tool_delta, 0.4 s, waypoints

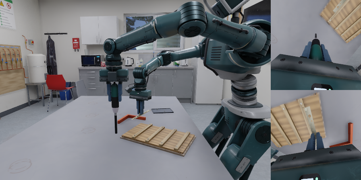R 24 295 902, 0 100 -1, -84 0 54, 7. L -86 172 708, 0 100 0, 100 0 -8, 30. Base. Camera 404, 0 19 98, 100 1 0

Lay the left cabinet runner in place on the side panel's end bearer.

R500500500500500500493 L500500499500500500470 B499542500
